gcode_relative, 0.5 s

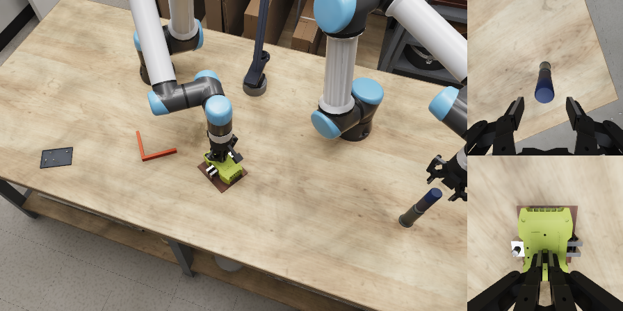R 413 13 100, -2 -1 -100, 87 -50 -2, 7. L 392 670 266, 0 0 -100, 50 87 0, 62. Camera 1011 281 1221, -47 -18 -86, -34 94 -1

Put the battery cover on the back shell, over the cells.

T1 G91 G1 X-2.8 Y0.0 Z-1.0 A0.1 B-0.6 C0.0 S0.0
T2 G91 G1 X0.0 Y-0.1 Z0.0
